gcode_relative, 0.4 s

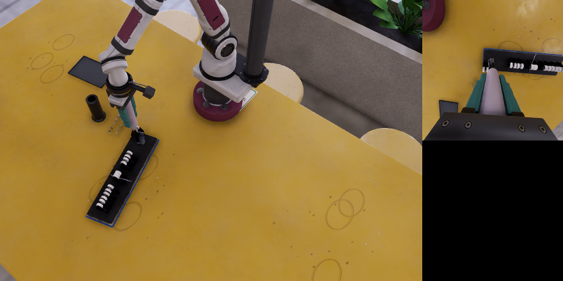R 297 -98 909, 0 0 -100, 96 29 0, 29. Camera 673 495 1875, -41 -32 -85, -62 79 0

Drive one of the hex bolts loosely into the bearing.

G91 G1 X0.2 Y-0.4 Z1.9 A0.0 B0.0 C0.0 S0.0
